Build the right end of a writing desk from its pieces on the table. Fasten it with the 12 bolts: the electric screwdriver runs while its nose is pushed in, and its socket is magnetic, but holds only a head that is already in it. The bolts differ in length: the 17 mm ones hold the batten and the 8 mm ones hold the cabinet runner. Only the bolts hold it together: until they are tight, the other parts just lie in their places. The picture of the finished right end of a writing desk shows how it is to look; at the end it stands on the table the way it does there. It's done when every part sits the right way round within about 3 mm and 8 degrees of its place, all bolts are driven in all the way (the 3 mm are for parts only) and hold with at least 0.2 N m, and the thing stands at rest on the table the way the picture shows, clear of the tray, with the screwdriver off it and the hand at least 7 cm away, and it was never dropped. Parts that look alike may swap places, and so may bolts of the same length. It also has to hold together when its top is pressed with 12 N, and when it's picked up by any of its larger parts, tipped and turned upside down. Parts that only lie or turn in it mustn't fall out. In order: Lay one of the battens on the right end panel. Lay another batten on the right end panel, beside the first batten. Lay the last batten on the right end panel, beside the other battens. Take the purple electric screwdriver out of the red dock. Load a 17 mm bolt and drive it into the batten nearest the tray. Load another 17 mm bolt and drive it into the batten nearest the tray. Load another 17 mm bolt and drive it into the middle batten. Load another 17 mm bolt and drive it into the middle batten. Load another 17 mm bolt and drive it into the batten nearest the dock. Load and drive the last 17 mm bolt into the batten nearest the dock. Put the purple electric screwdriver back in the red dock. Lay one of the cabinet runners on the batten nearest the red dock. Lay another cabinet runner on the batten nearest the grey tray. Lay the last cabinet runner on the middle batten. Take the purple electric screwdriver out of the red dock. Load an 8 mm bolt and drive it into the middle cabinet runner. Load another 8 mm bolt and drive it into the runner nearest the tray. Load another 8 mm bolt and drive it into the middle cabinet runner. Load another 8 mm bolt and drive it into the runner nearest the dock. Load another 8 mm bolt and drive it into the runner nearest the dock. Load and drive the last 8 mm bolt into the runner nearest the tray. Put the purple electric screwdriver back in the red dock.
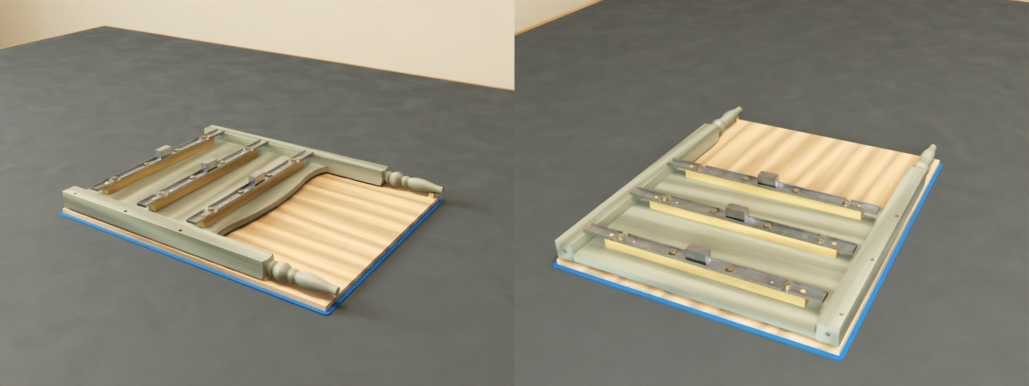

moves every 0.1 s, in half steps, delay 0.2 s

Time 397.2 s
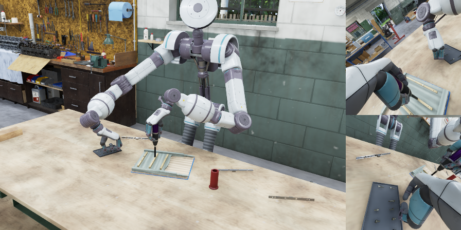C519 R414705671500600500598500518000t524544633i527573636m509554593e416626765 L478671652502600502572497569023t520470652i534427654m509425654e602658682

hold
hold
hold
Lt504463487
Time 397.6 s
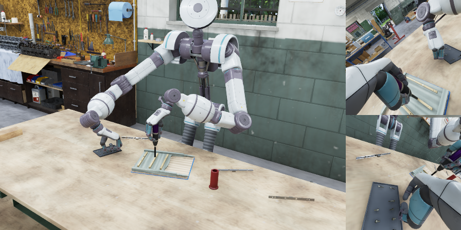C519 R414705671500600500598500518000t524544633i527573636m509554593e416626765 L478671652502600502572497569023t521470652i534427654m509425654e602658682

hold
L501508498i497514495
hold
L500508500
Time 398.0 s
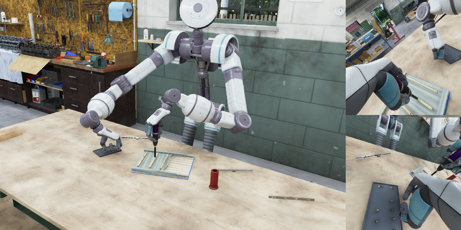C519 R414705671500600500598500518000t524544633i527573636m509554593e416626765 L478671652502600502572497569023t521470652i534427654m509425654e602658682

hold
Lt504463487
L500510500
hold
